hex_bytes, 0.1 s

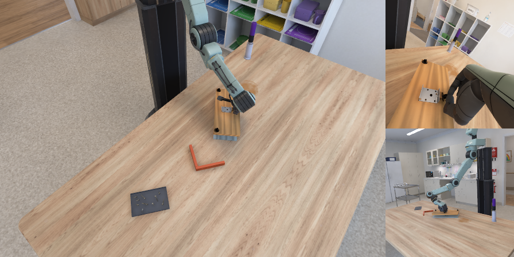R 222 876 832, -7 98 18, 45 -13 88, 0, tips 22 46 128, 25 63 130, 8 52 84, -13 49 75. Base. Camera 945, 0 78 63, 100 0 0

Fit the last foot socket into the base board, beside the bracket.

800800800800800800FFF8008008008008008008007FF80D800800814800800800
